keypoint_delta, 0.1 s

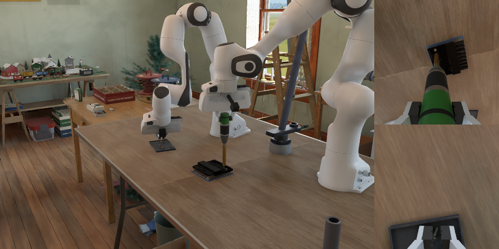R -140 606 1761, -6 91 42, 99 0 16, 9. L 139 402 1376, 0 100 -1, -96 0 -28, 35. Camera 635, -1 30 96, 100 2 0

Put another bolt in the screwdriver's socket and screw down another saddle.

R500504501496500499504500501 L500502500534500510467500490
